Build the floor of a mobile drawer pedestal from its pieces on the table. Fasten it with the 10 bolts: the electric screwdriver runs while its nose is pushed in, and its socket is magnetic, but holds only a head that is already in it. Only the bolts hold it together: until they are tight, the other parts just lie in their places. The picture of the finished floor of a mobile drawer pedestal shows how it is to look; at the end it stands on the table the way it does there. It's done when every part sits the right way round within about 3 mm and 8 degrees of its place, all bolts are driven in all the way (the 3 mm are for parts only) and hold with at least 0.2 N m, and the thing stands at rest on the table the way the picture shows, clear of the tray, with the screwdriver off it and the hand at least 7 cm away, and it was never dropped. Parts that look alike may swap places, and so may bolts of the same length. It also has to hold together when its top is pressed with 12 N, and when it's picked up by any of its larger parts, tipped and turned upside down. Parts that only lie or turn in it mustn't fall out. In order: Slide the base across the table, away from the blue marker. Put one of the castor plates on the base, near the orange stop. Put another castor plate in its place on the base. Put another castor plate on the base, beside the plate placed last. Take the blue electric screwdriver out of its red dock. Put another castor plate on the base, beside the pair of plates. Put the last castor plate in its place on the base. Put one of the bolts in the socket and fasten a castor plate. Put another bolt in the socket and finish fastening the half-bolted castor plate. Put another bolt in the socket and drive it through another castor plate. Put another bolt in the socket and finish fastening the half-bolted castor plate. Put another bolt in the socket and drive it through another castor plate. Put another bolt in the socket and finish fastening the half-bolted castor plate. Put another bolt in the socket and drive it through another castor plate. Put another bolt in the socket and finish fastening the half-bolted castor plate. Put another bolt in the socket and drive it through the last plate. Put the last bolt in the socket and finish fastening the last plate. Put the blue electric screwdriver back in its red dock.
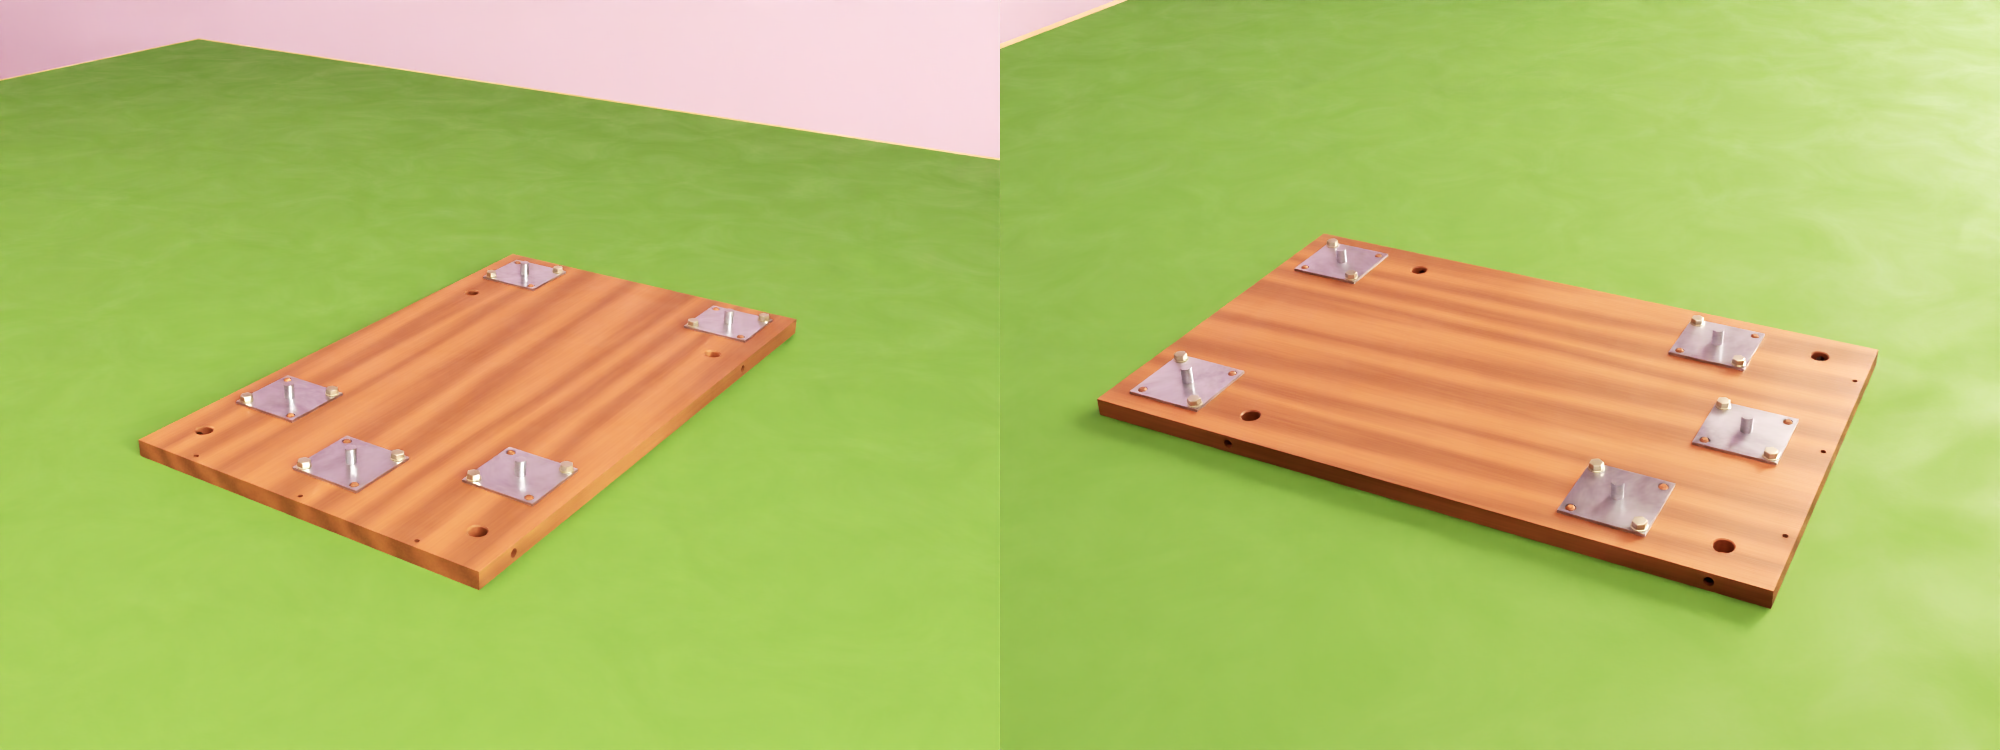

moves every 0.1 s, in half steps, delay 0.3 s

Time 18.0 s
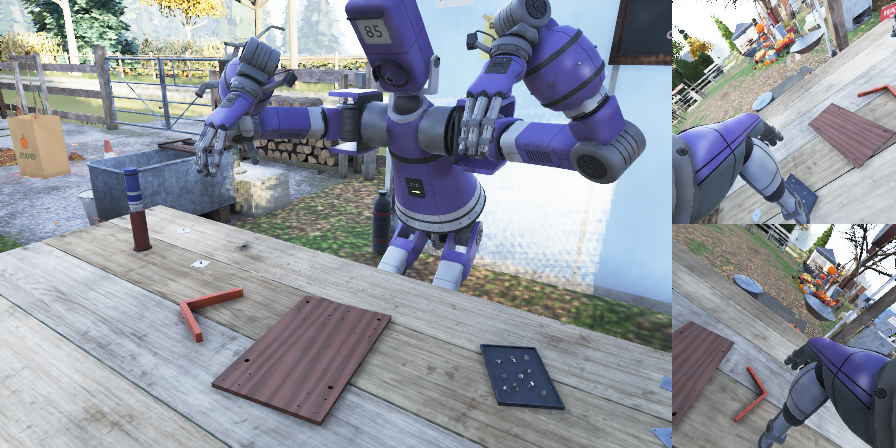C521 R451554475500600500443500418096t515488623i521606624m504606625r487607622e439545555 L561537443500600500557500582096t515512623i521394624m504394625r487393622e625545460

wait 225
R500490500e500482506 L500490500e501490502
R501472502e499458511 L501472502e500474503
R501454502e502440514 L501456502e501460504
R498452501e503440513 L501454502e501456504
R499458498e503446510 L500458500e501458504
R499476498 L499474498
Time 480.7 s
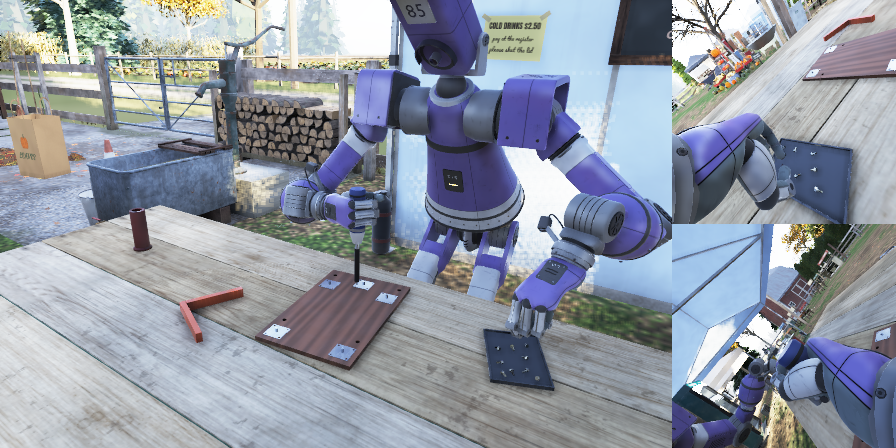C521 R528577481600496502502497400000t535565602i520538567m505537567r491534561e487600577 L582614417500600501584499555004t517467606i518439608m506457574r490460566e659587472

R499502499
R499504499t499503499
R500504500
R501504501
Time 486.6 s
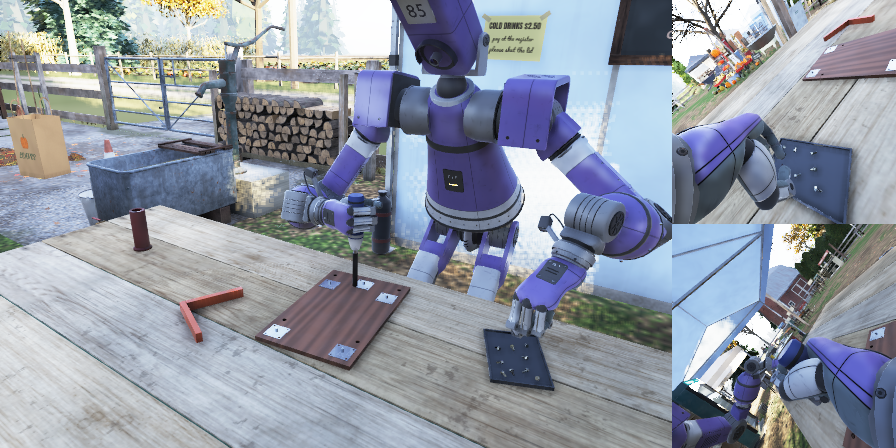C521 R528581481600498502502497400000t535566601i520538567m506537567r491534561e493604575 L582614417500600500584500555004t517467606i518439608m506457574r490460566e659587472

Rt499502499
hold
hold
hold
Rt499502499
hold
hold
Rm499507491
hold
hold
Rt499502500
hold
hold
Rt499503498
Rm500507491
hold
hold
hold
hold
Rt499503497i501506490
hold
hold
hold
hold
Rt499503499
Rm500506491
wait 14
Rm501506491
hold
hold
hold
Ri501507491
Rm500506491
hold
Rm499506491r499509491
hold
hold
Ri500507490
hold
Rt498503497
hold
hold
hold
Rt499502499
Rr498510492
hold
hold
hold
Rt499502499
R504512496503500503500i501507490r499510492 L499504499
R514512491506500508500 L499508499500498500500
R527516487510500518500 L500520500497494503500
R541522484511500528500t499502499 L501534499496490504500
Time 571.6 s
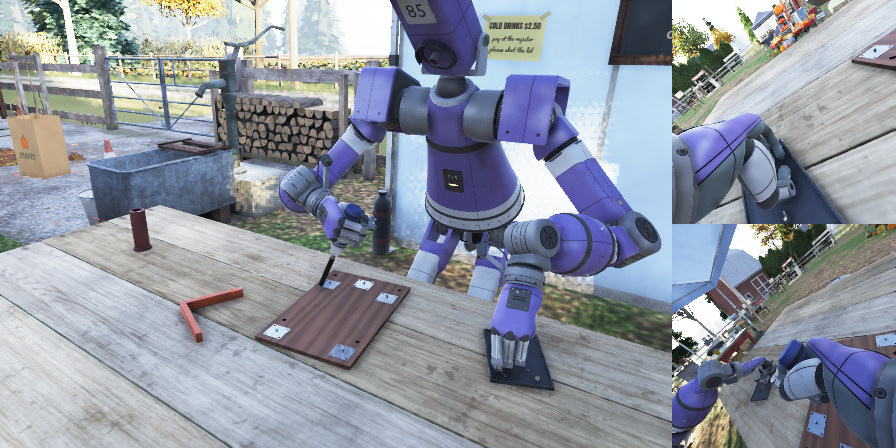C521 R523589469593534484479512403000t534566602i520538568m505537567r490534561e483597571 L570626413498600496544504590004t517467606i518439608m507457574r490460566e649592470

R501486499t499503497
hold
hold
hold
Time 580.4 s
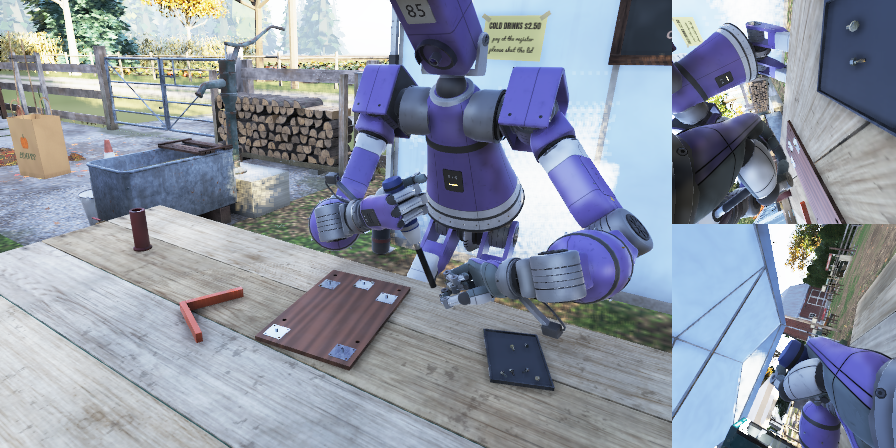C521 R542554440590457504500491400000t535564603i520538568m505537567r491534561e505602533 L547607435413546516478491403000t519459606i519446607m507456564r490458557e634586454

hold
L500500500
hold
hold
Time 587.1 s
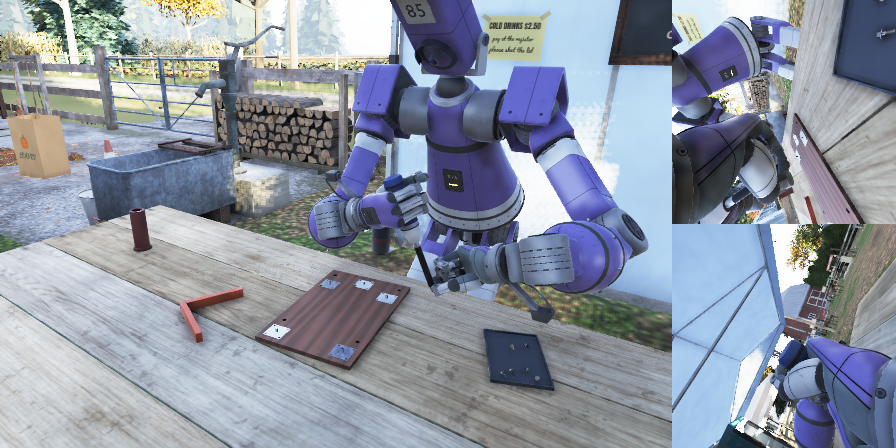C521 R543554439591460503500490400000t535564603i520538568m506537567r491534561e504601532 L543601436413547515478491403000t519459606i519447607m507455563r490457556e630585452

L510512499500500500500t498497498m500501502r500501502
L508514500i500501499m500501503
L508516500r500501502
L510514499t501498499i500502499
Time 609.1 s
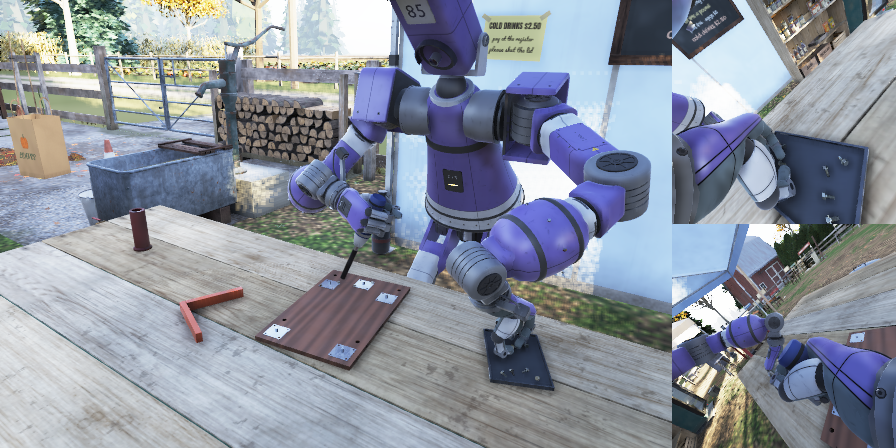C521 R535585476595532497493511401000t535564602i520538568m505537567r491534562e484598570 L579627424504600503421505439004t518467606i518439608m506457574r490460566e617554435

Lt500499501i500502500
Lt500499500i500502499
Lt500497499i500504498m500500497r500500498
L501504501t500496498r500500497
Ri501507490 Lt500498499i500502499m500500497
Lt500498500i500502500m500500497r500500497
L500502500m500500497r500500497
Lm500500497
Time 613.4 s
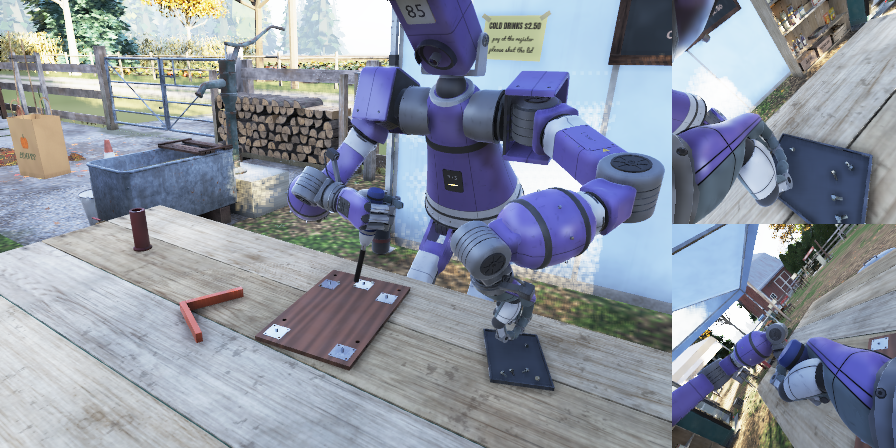C521 R535577468599514497496507400000t535564602i520538568m505537567r491534562e488601562 L578621424499600499422499437000t518460605i519447607m507456564r490458557e621555436

R503456460491498472500i501507490 L452466523506466557500
R501456459491500469500m500507491 L451474521521468558500t500497499
R501458459493500470500 L456484518533474558500
R504460459491498472500e528500455 L460494514543482556500
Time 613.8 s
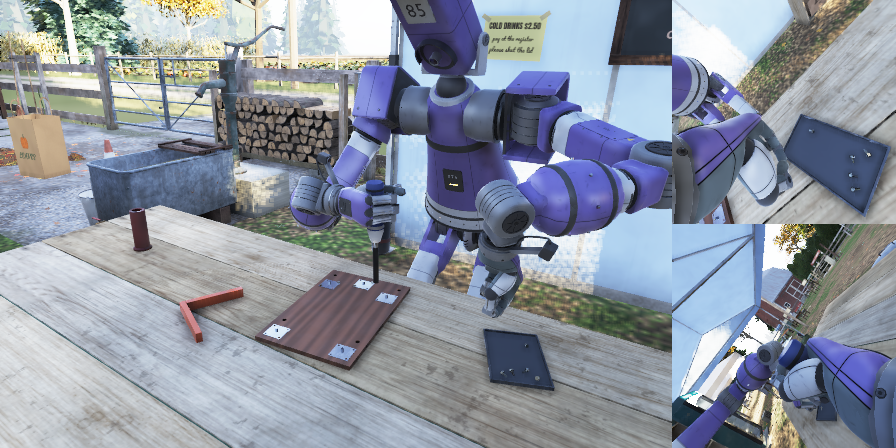C521 R536566459599490499499501400000t535564602i520538568m506537567r491534562e494603553 L568611428466593485444467424000t518460605i519447607m507456564r490458557e635550438

R506462460491498475500e518494459 L466500509545490556500
R508470463494498477500e510492467 L469504506544498552500
R513480467494500483500e503490475 L469504506541500549500
R516492473497500489500e497490480 L467504507533502538500e482554507
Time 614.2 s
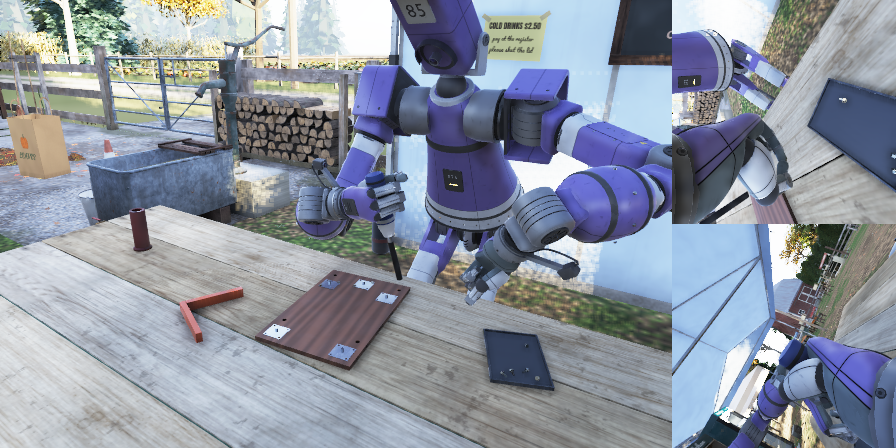C521 R536558452596471501500496400000t535564602i520538568m506537567r491534562e501604543 L559608432438578494469469410000t518459606i519447607m507456564r490458557e644552442

R518498476e493490484 L469504506521502527500
R518504479i502507490 L473502507511500514500e480538506
R520506480 L477500506506500506500
R518506484m499507491 L486500503501500501500
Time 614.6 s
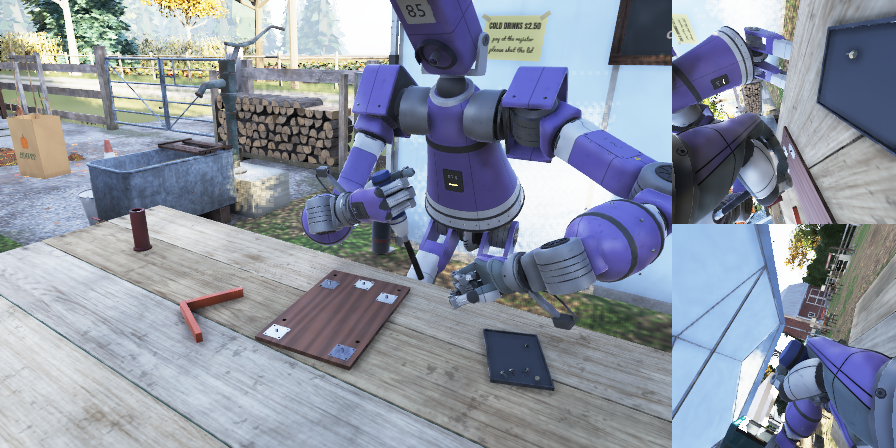C521 R538553444591458504501492400000t535564602i520538568m506537567r491534562e502602537 L550607435415551514477488403000t518459606i519447607m507456564r490458557e643561444

R516504487 Le494512503
R508502491 L497500500
R504502496i501507490
R501500499m500507491
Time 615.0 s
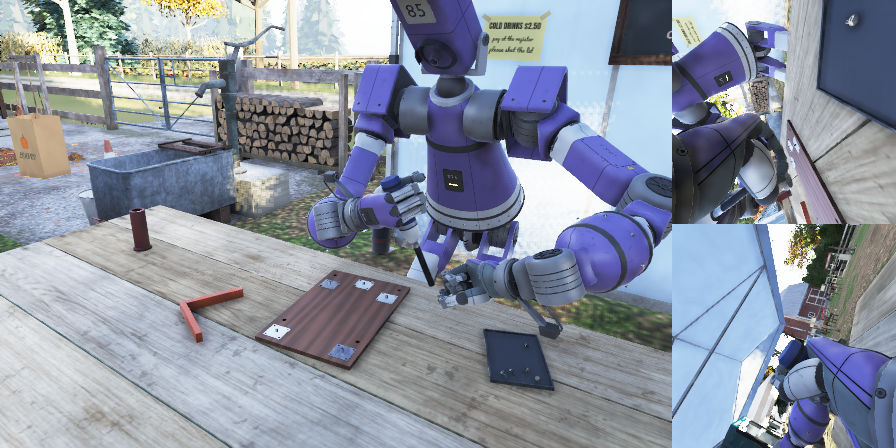C521 R542554440591458504500492400000t535564602i521538568m505537567r491534561e504601533 L546607435413546516478491403000t518459606i519447607m507456564r490458557e640566444

hold
hold
hold
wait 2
Ri500507490 Lt501497498
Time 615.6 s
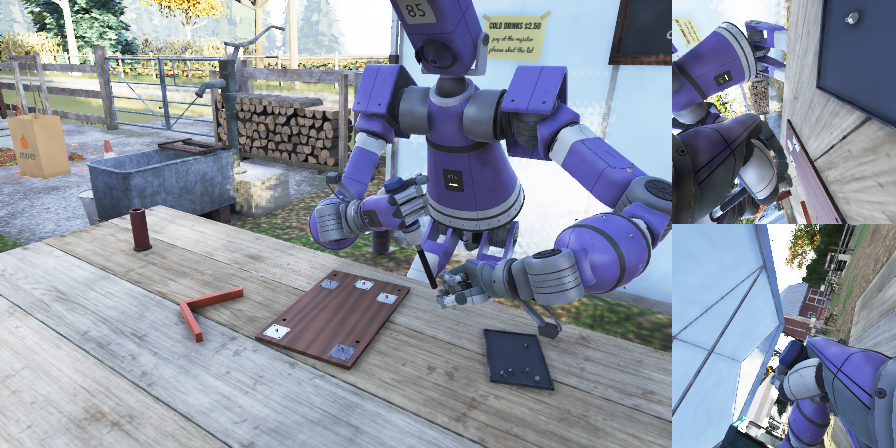C521 R543555439591458504500492400000t535564602i520538568m505537567r491534561e505601532 L546607435413546516478491403000t518459606i519447607m507456564r490458557e639568445

hold
hold
hold
hold
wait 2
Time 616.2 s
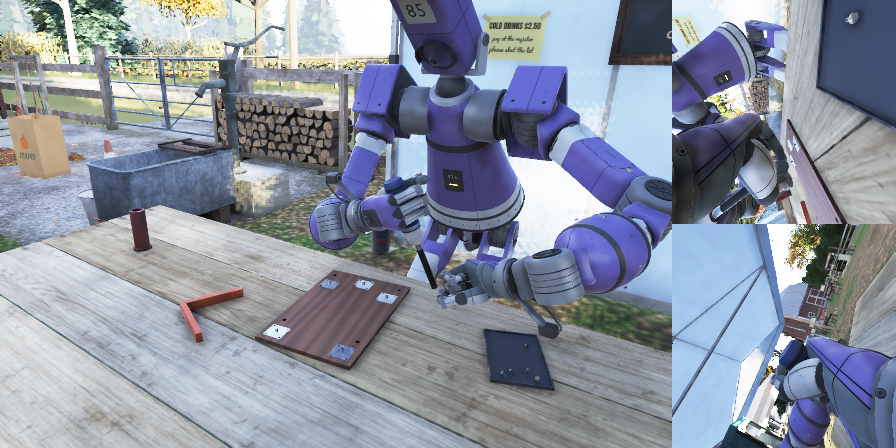C521 R543555439591458504500492400000t535564602i520538568m505537567r491534561e505601532 L546607435413546516478491403000t518459605i520447607m507456564r490458557e639568445

Ri501507490
Rm501507491 L499496501
L497492500
L497490500e499506501
L497490500
L497488500
Rr499510493 L497488500
Rm500507491
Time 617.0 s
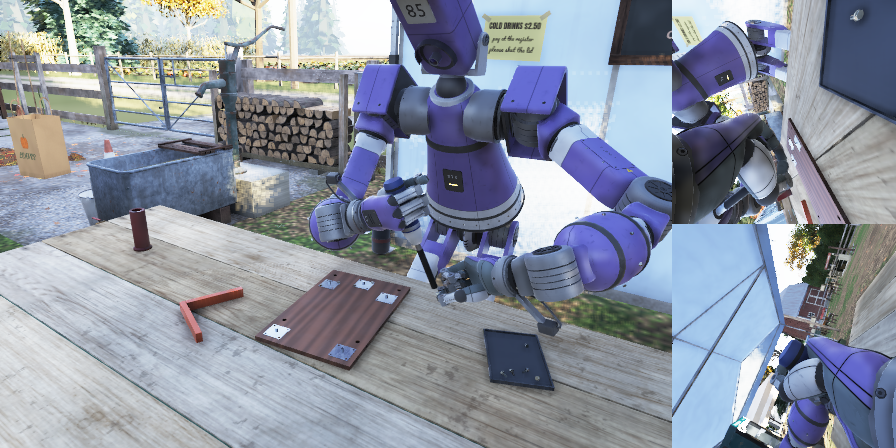C521 R543555439591458504500492400000t535564602i520538568m506537567r491534561e505601532 L546606436413546516478491403000t518459605i520447607m507456564r490458557e639568445

L500498503
hold
L500498503
Ri502507490 L500496503
L499496504
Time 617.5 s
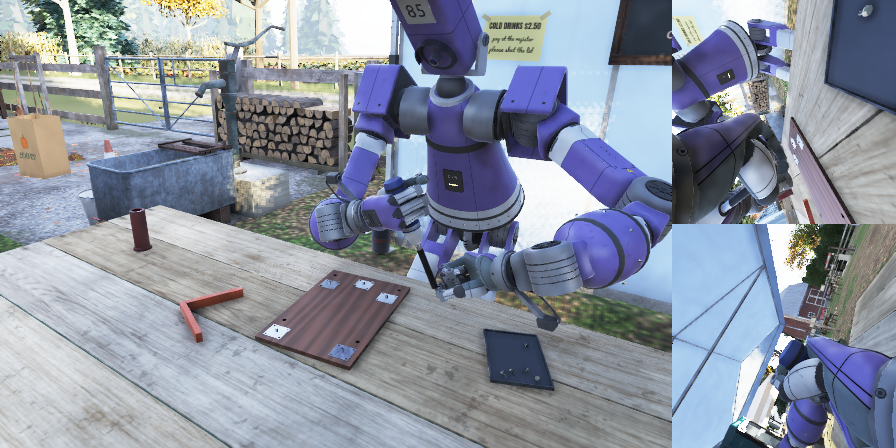C521 R543555439591458504500492400000t535564602i520538568m506537567r491534562e505601532 L545604436413546516478491403000t518459605i520447607m507456564r490458557e639568445

Rm499507491
L499498501
L500496503
Ri501507490r499510492
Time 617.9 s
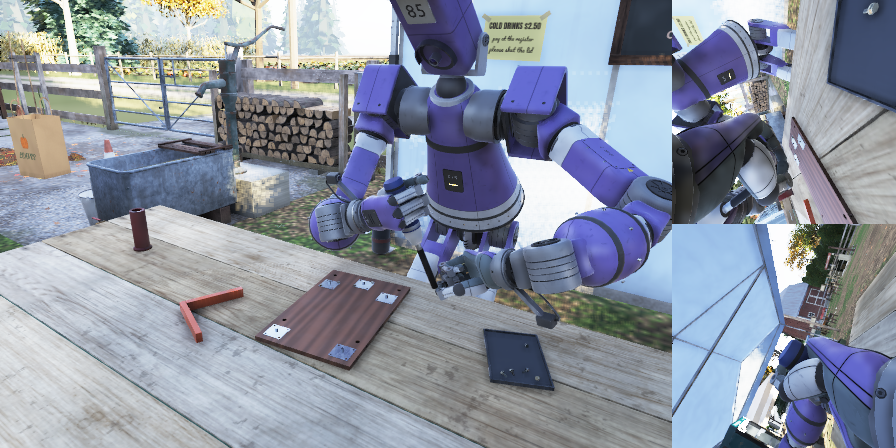C521 R543555439591458504500492400000t535564602i520538568m506537567r491534562e505601532 L545603436413546516478491403000t518459605i520447607m507456564r490458557e639568445

L501500499
hold
hold
hold
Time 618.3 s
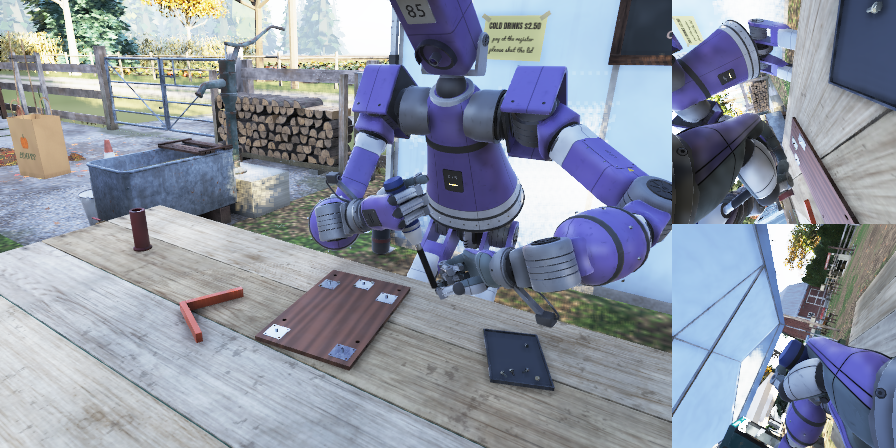C521 R543554439591458503500492400000t535564602i520538568m505537567r491534562e504601532 L545603437413546516478491403000t519460606i520447607m507456564r490458557e640568445

hold
Ri500507490m500507491
hold
L497500500t500496498i500504498
L496500499t500495497i500505497r500499499
Rm501507492 L494498497i501505497m500499499
L494496497
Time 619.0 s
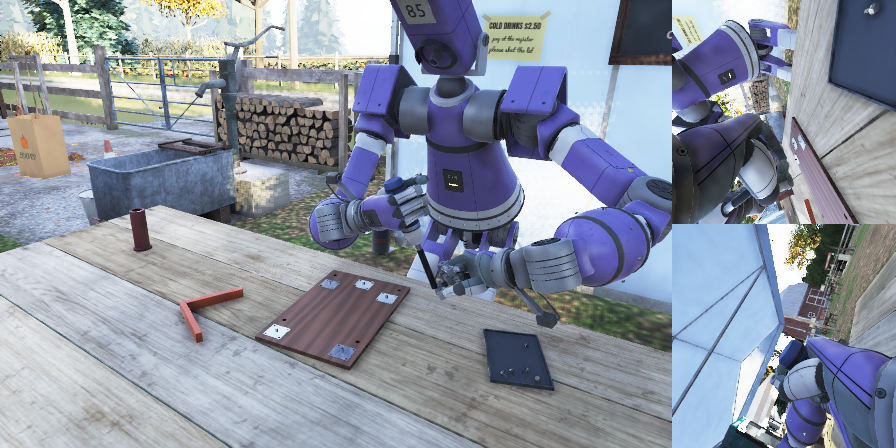C521 R543555439591458504500492400000t535564602i520538568m505537567r491534562e505601532 L545603436413546516478491403000t519460606i520447607m507456564r490458557e640568445

Ri501507490 L494494500
L494494500
L494492500
L494490500
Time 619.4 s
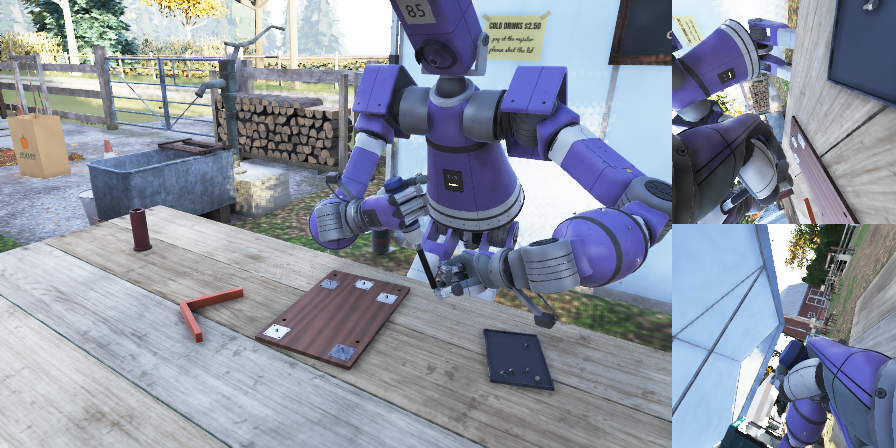C521 R543555439591458504500492400000t535564602i520538568m506537567r490534562e504601532 L544603436413546516478491403000t519459606i519447607m507455563r490457556e639568444

Rm500507491 L492490500
L492490500
L492490500
L492490500
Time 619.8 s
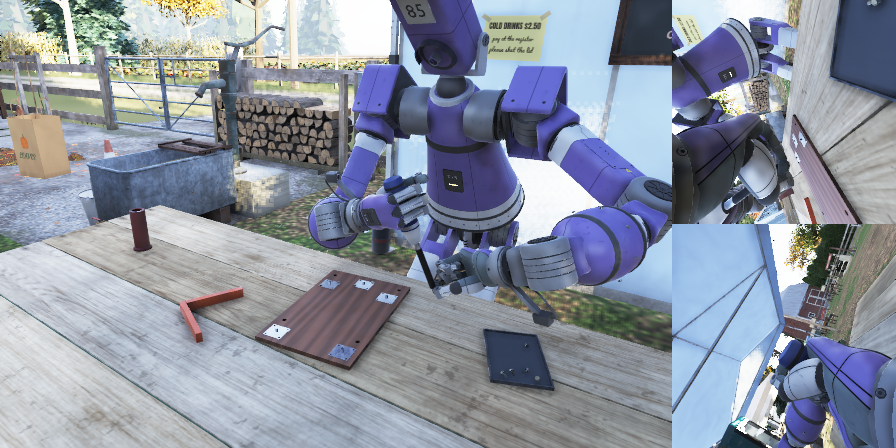C521 R543554439591459504500491400000t535564602i520538568m506537567r491534562e504601532 L543602436413546516478491403000t520459606i520447607m507455563r490457556e638568444

L494490500
Lt498495497
Li500505498
Ri502507490m499507491
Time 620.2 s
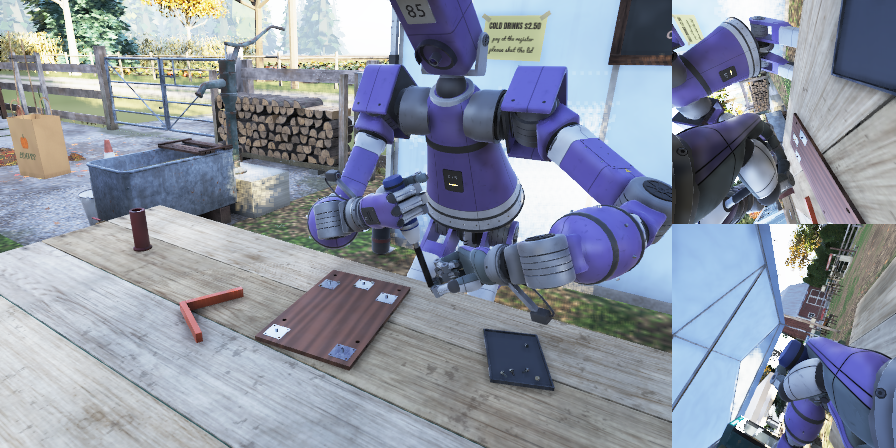C521 R543554439592460504500491400000t535564602i520538568m506537567r491534561e504601532 L542601436413546516478491403000t520459605i520447607m507455563r490457556e637568444

Li500504499
L494494500
Li501504498
Ri501507490
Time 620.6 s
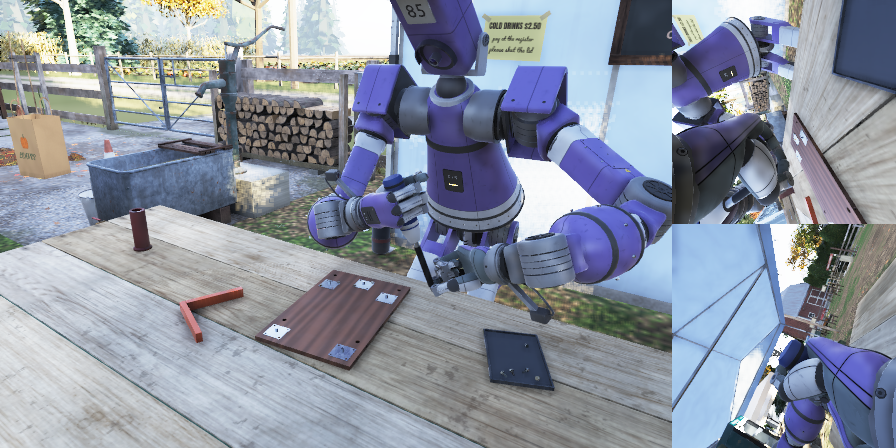C521 R543554439592460504500491400000t535564602i520538568m506537567r491534561e504601532 L542601436413546516478491403000t519459605i519447607m507455563r490457556e637568444

Lt499496498
Lt499497498i500502499m500501501
Lm500501502r500501501
Rm500507492 Li500503499
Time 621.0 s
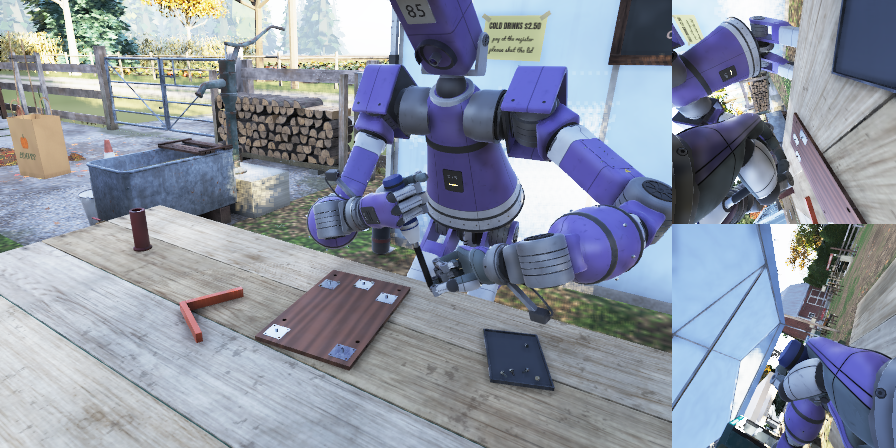C521 R543554439592460504500491400000t535564602i520538568m505537567r491534561e504601532 L542601436413546516478491403000t519459606i520447607m507455563r490457556e637568444

hold
L500496500t498500500i500501500r500500501
Ri500507490 L506502500m500500502r500500502
L511506500r500501502
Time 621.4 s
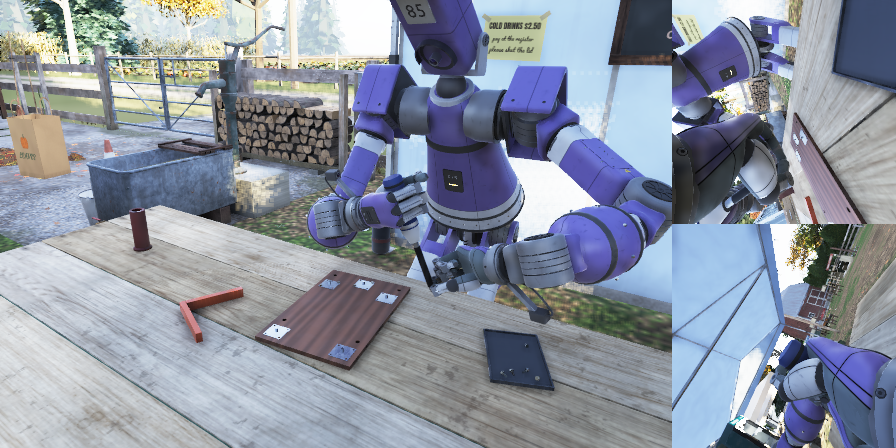C521 R543554439592460504500491400000t535564602i520538568m505537567r491534561e503601532 L542601436413546516478491403000t519459606i519447606m507456564r490457557e637568444

L511508500t499499499m500500503r500501502
L511510500
Rr499510493 L508512500r500500501
L510516499
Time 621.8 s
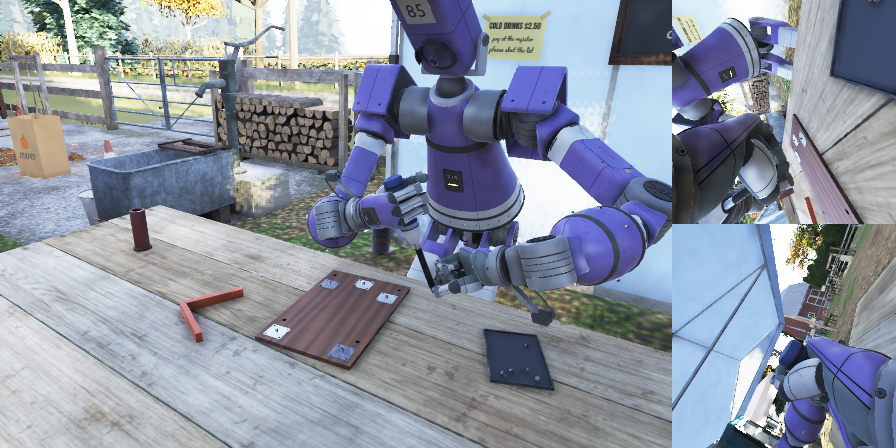C521 R543554439592460504500491400000t535564602i520538568m505537567r491534562e504601532 L543602436413546516478491403000t519459606i519447607m507456565r490458558e638568444

L510516499
Rm501507491 L510512499
L510508499
Ri501507490 L514506497
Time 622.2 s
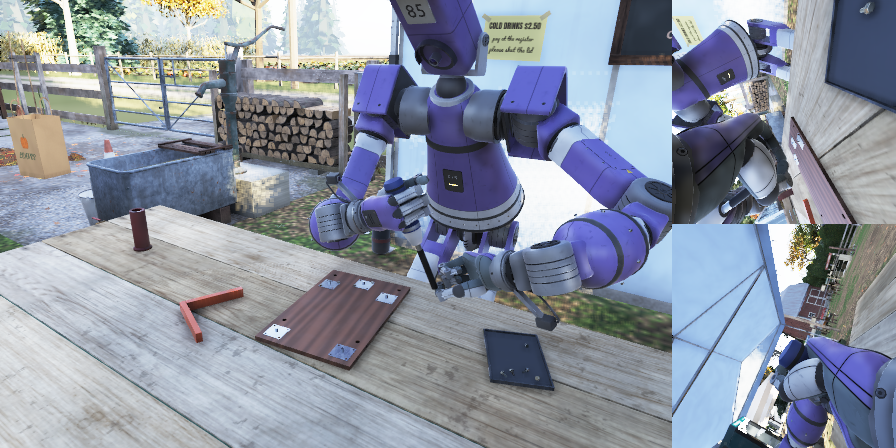C521 R543555439591458504500492400000t535564602i520538568m505537567r490534562e505602532 L545605436413546516478491403000t518459605i519447607m507456568r490458560e639569445

L520502497e511506508
Rm500507491 L517500497
hold
hold
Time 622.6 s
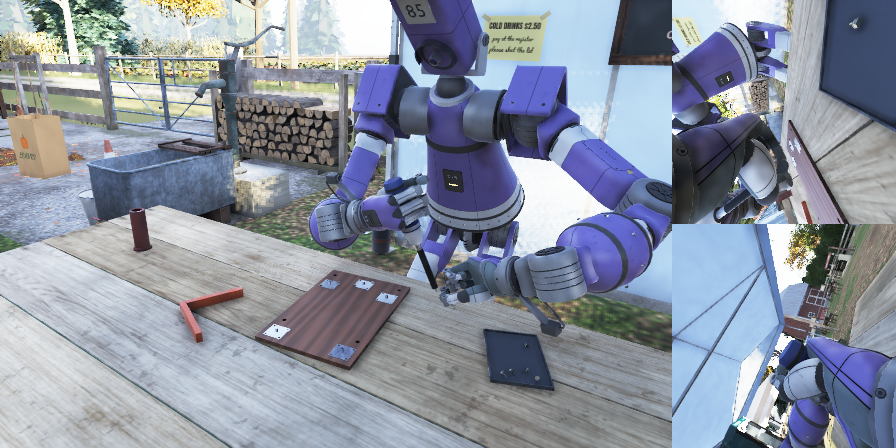C521 R543555439591458504500492400000t535564602i520538568m506537567r490534562e505602532 L548607435413546516478491403000t518459605i519447607m507456568r490458560e640569446

Rr500510492
hold
hold
Rr499510492
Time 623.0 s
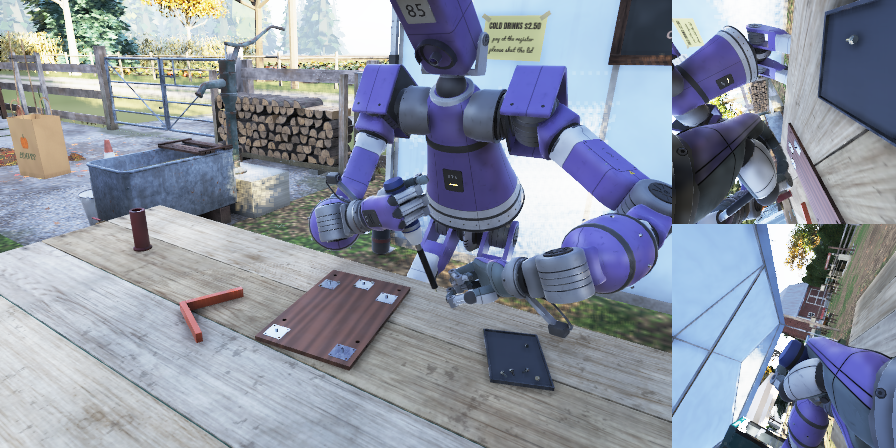C521 R543555439591458504500492400000t535564602i520538568m506537567r491534562e505601532 L550607435413546516478491403000t518459605i519447607m507456568r490458560e642570447

hold
Ri502507490
hold
hold
Rm499507491
hold
Ri501507490
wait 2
Rm500507491
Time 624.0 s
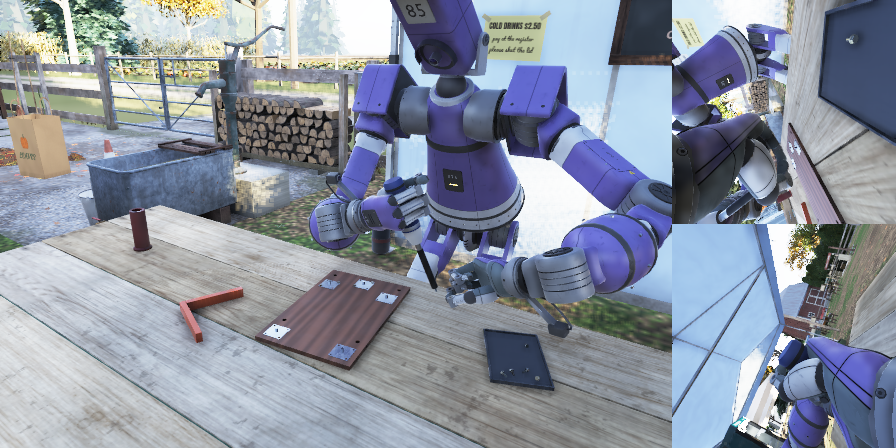C521 R543555439591458504500492400000t535564602i520538568m505537567r491534562e505601532 L550607435413546516478491403000t518459605i519447607m507456568r490458560e642570447

Ri500507490
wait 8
Ri501507490
hold
hold
hold
Rm501507491
Rr498510492
hold
Rm500507491 Lr500500501
R501500504500500503500 Lt500501500i500499500m500500502r500501502
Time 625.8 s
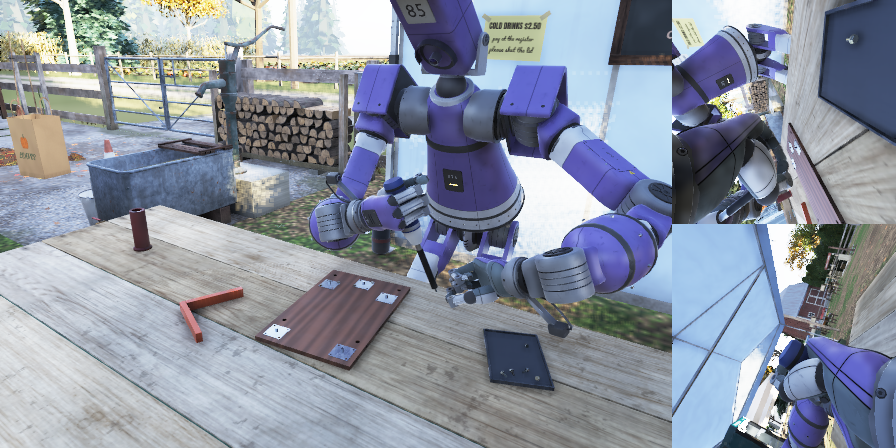C521 R543555439591458504500492400000t535564602i520538568m505537567r491534562e505601532 L550607435413546516478491403000t518459605i519447607m507456568r490458560e642570447

R500504511501498507500r499510492 L503500500t499504501i499496501m500499503r500501504
R497514525503498514500 L507498499t499508501i499492501m499499504r500501505
R496522541503496523500 L511498497500498500500m500500502
R496530558503494531500i502507490r500510492 L516500499500492497500m500500502
R496538569503494537500 L520500497501482493500m500500502
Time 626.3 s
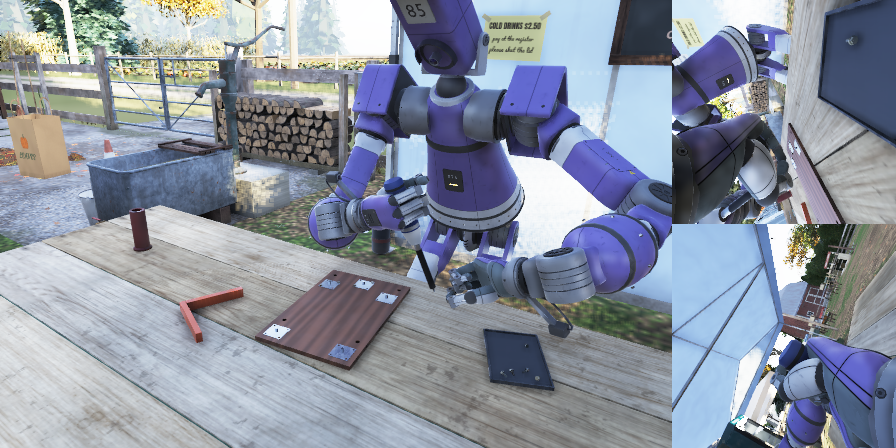C521 R543556441592461504501493400000t535564602i520538568m506537567r490534562e504601533 L550607435413546516478491403000t518461606i519445608m507455570r490459563e642570447

R493542575503494537500 L521498496500468489500m500500502
R490542569504494533500 L518496493500456483500
R487540558503494523500 L517496491501444479500m500501501
R485536544501496516500i501507490 L514496491501436476500
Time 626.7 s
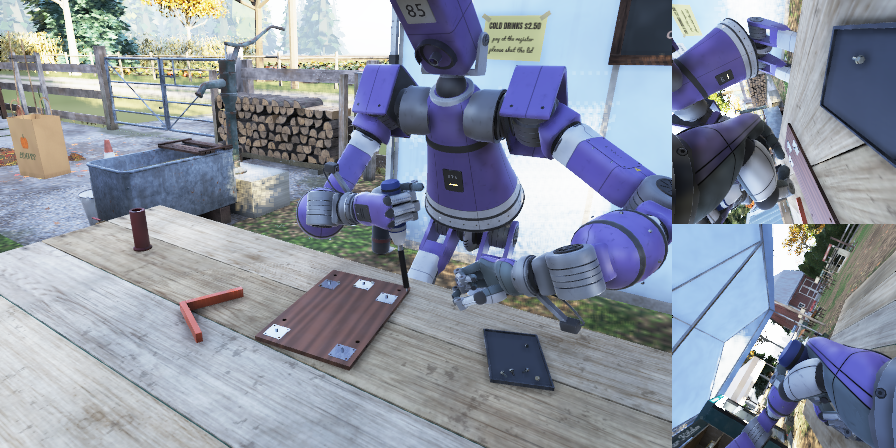C521 R542562451597478506505496400000t535564602i520538568m506537567r491534561e494601543 L553607434413548510483492402004t517467606i518439608m507455572r490460566e646568448

R486530528 L514498491503436477500
R490526518 L514498489507434479500
R494520508m499507491r499510493 L513498487511434480500
R497514503i500507490 L510496487514434480500
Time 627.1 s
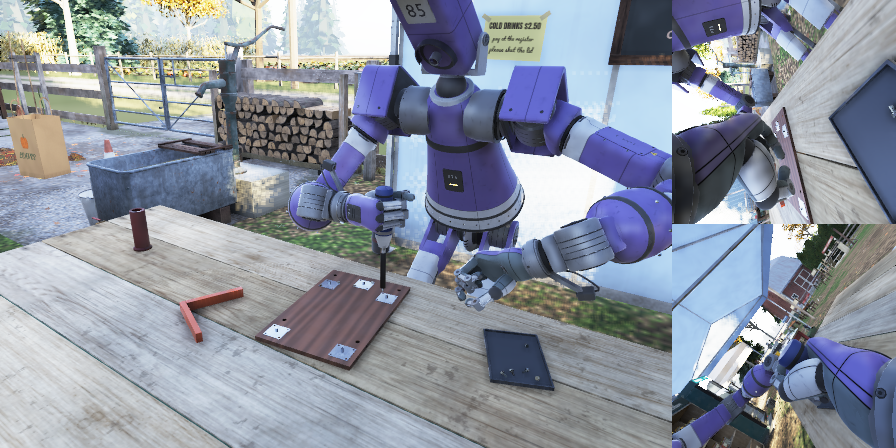C521 R540572464600495508508499400000t535564602i521538568m506537567r491534561e488600555 L557606431426562474526491404004t517467606i518439608m506456574r490460566e658560452

R499506501 L510496487516434482500
R500502500 L510498487518434484500
R500500500 L511498483520432489500
Rm500507491 L511500483521430490500
